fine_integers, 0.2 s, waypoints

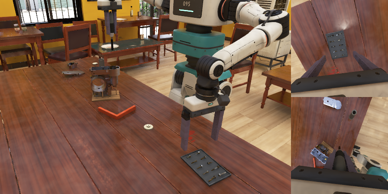R 426 -298 324, 0 -1 -100, -99 -14 0, 30. L 518 480 90, 0 0 -100, 98 -17 0, 115. Base. Camera 1023 868 553, -52 -73 -44, -81 58 1
42610,-29763,32384,23627,-20622,67,3019,51826,47980,8955,-24069,-20171,-9,11521,0,0,0

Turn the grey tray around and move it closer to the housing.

43401,-28491,32455,23930,-20273,29,41,50355,49543,8963,-23830,-20524,-30,11521,-6,-1,-26
